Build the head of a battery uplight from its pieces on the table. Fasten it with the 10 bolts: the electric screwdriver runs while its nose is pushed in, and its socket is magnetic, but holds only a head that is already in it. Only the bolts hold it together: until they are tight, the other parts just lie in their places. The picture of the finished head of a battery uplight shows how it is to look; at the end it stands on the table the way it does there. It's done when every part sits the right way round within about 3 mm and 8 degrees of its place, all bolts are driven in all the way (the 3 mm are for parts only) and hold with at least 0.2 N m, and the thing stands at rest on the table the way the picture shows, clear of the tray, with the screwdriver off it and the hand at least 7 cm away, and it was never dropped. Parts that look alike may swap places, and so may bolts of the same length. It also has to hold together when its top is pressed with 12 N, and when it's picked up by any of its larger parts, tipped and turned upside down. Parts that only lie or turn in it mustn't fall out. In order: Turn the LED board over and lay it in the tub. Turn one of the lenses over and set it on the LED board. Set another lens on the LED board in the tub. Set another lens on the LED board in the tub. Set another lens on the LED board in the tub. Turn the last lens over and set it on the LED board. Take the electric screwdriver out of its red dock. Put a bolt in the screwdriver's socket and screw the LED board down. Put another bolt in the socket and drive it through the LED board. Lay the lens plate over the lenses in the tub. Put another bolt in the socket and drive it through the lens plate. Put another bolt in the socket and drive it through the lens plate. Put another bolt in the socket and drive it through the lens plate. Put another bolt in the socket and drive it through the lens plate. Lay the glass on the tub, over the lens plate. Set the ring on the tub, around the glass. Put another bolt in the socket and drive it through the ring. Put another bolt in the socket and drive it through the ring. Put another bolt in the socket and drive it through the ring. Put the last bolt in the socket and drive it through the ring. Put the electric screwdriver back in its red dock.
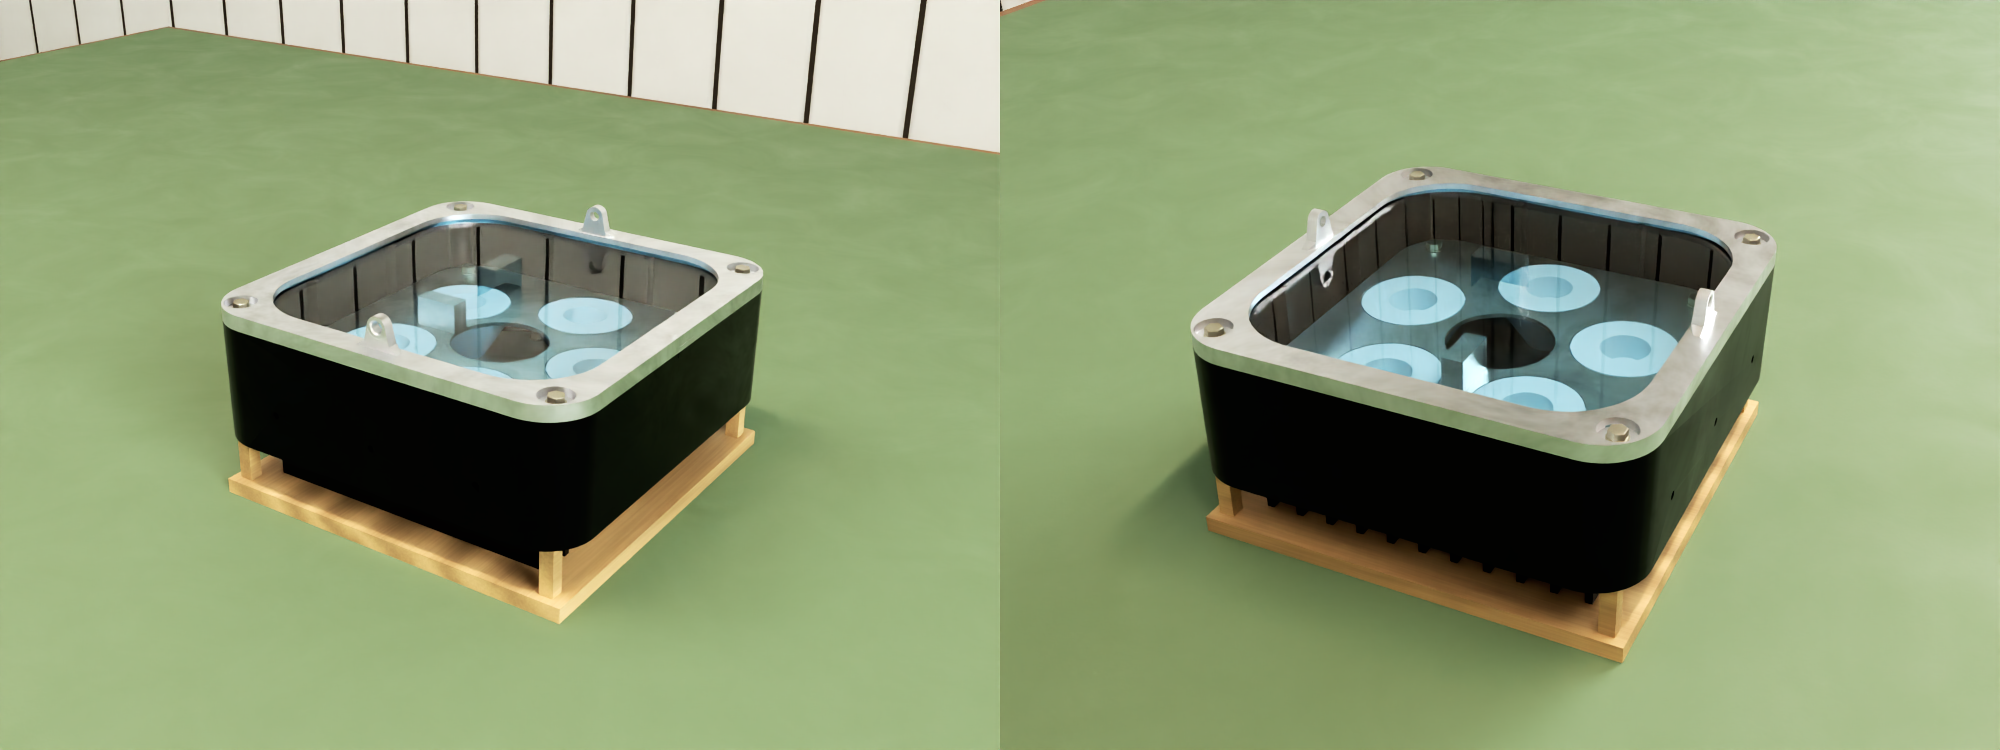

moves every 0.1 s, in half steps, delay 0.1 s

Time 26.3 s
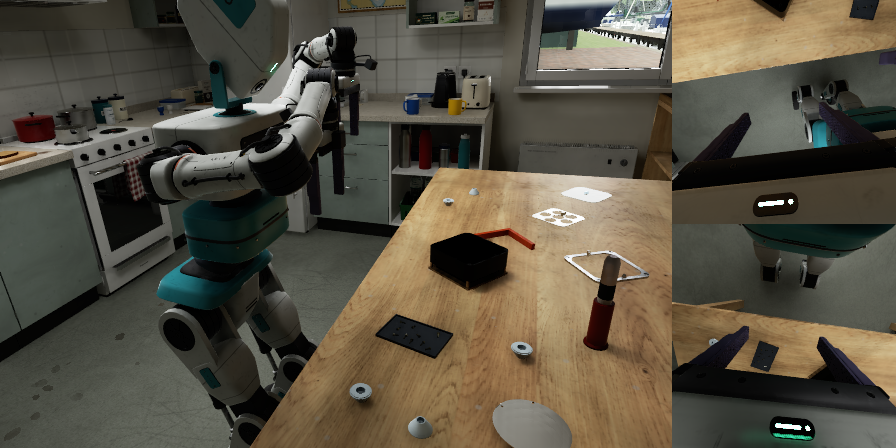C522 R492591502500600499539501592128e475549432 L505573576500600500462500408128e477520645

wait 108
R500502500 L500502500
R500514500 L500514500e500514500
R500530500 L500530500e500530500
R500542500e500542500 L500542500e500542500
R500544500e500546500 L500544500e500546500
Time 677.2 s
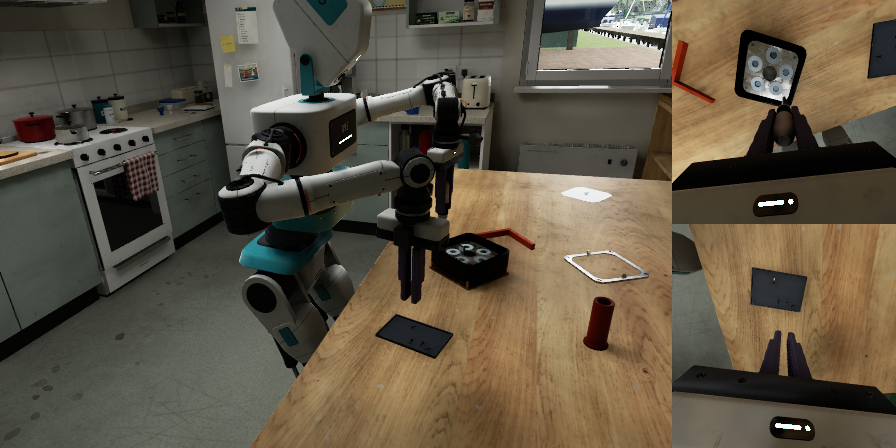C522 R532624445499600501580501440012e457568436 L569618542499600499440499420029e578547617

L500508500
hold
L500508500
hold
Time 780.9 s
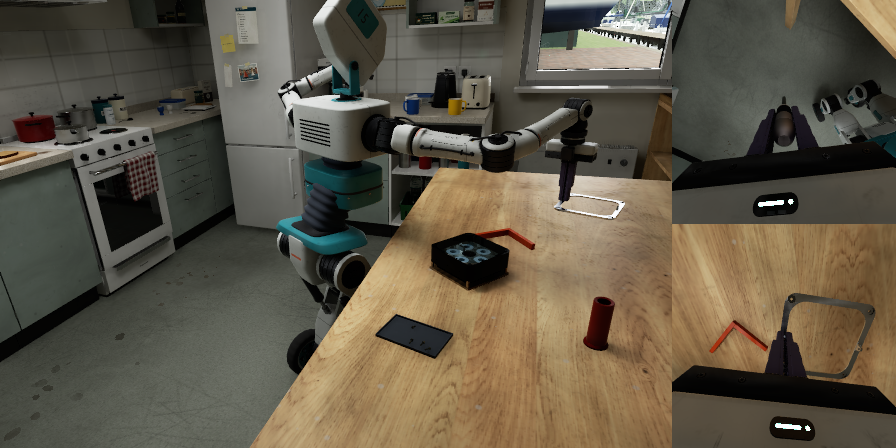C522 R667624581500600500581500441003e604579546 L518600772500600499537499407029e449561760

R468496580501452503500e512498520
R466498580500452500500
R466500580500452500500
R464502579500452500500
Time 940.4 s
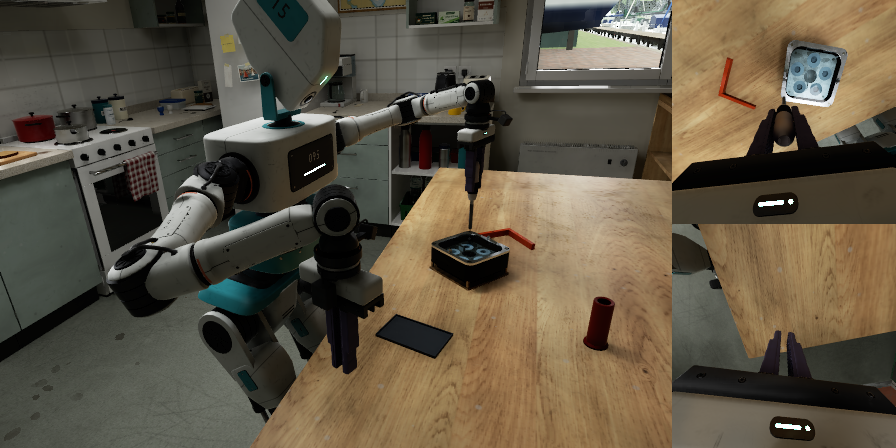C522 R497623397500600500573501431012e425582397 L594611560500600499431499428029e555562623

L500508500
R500500500 L500508500
L500506500
L500506500
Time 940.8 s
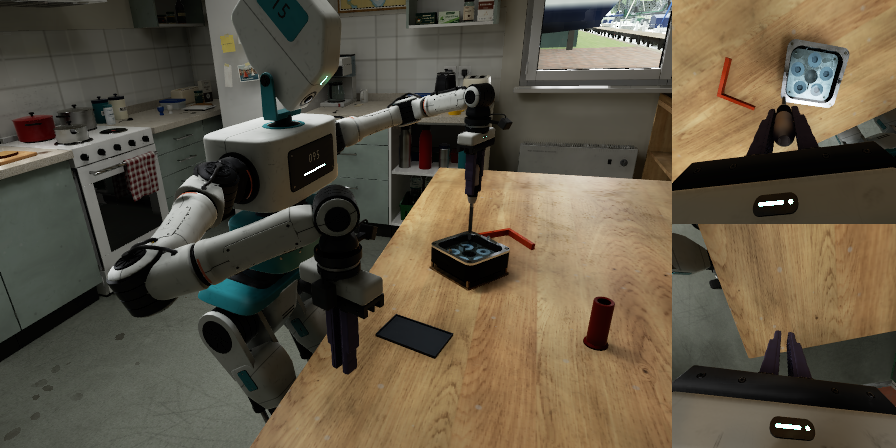C522 R497623397500600500573500431012e425582397 L594612560500600499431499428029e555562623

L500508500
L500508500
hold
L498506499
hold
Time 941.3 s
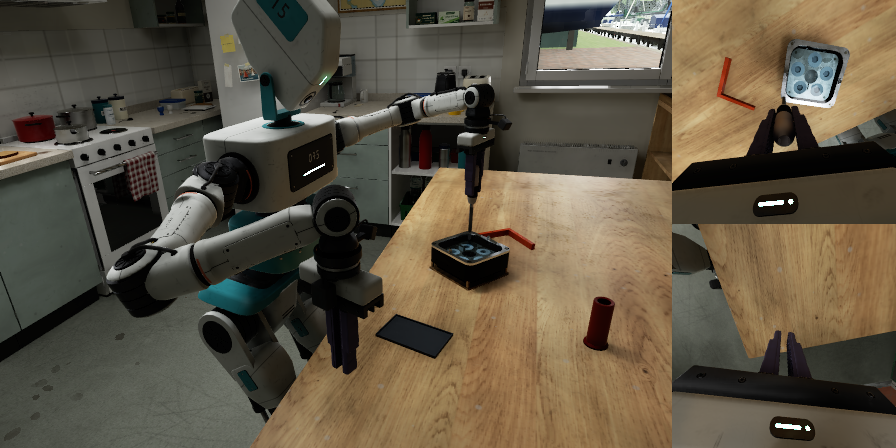C522 R497623397500600500573500431012e425582397 L594613560500600500431500428029e555562623

L500506500
hold
hold
L499508502
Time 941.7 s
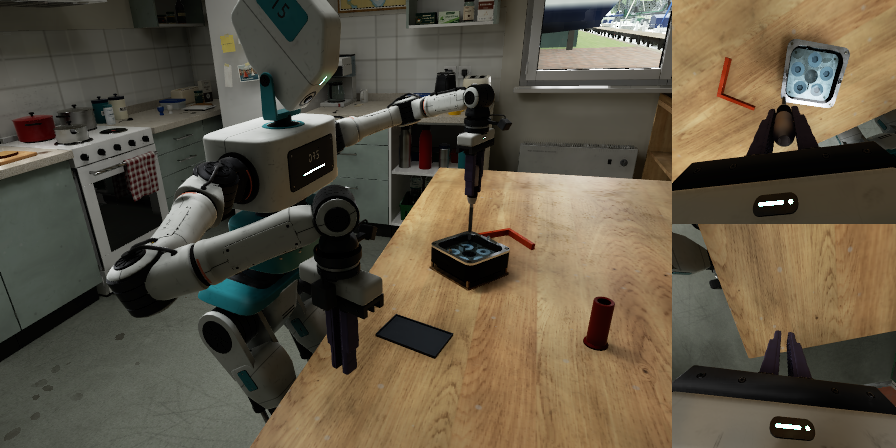C522 R497624397500600500573500431012e425582397 L594613560500600500431500428029e555562623

hold
hold
L500506500
hold
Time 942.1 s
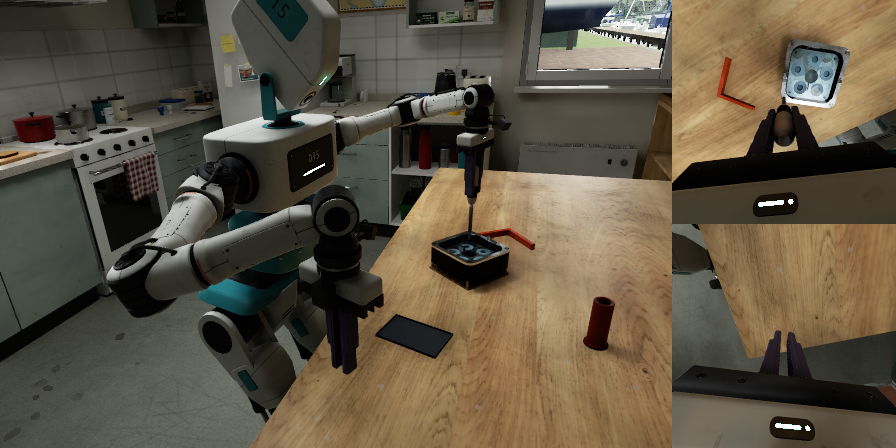C522 R497623397500600500573500431012e425582397 L594613560500600499431500428029e554563623

hold
hold
hold
hold
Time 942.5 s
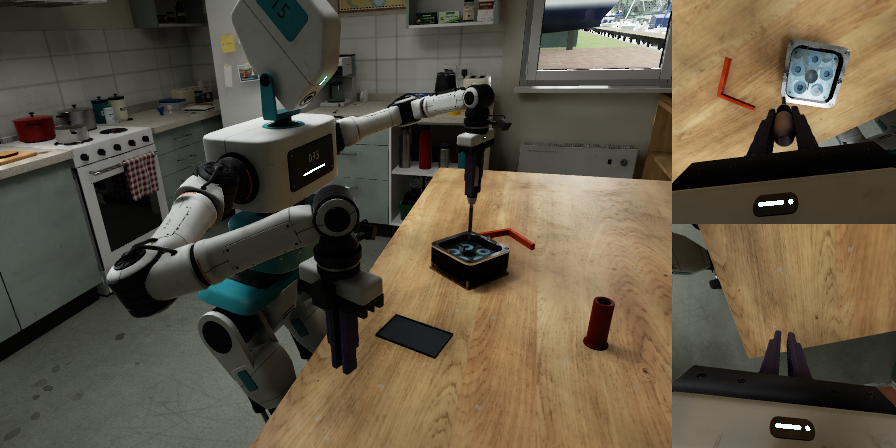C522 R497623397500600500573500431012e425582397 L594613560500600499431500428029e555563623

hold
hold
L500508500
hold
hold
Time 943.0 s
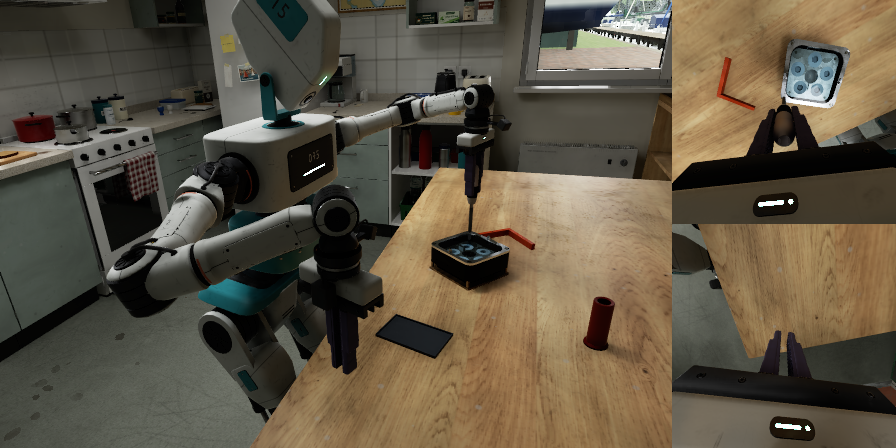C522 R497623397500600500573500431012e425582397 L594613560500600500431500428029e555563623

L499508497
L500508500
hold
hold
